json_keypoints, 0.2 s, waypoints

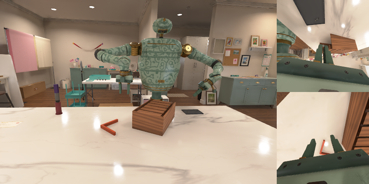R 379 -331 187, 0 0 -100, 34 94 0, 48. L 346 222 157, 0 -71 -70, 95 -22 23, 6. Base. Camera 1358 -336 417, -97 11 -23, 10 99 2
{"right": {"points": [378.6, -330.9, 306.9, 367.1, -362.9, 186.9, 390.1, -299.2, 186.9]}, "left": {"points": [346.1, 307.7, 241.1, 358.7, 219.6, 159.6, 333.9, 225.4, 153.7]}, "base": [0.0, 0.0, 0.000]}

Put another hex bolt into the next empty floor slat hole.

{"right": {"points": [378.6, -331.2, 306.8, 367.2, -363.1, 186.8, 390.2, -299.4, 186.8]}, "left": {"points": [358.0, 272.1, 280.7, 373.8, 189.7, 194.4, 355.8, 195.8, 187.6]}, "base": [-0.1, 0.2, 0.001]}
